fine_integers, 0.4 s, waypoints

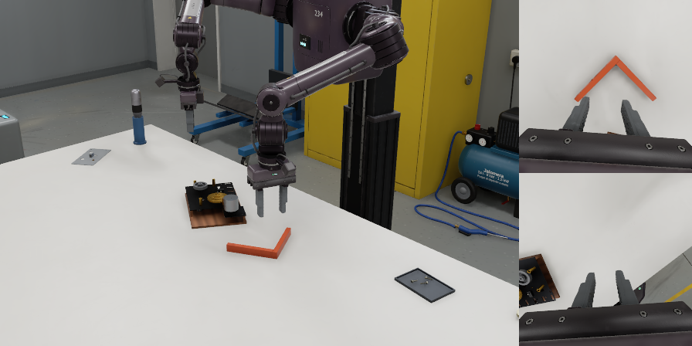R 463 -188 152, 0 0 -100, -48 -88 0, 30. L 503 351 101, 0 0 -100, 99 -17 0, 48. Base. Camera 1288 1594 842, -47 -78 -40, -85 52 -1
46267,-18839,15238,30439,-7759,25,3041,50347,35127,10134,23992,20260,-16,4810,0,0,0

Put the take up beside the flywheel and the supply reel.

46270,-18849,15242,30453,-7762,26,3041,49426,43939,10283,22867,21498,-91,4810,4,-9,-5
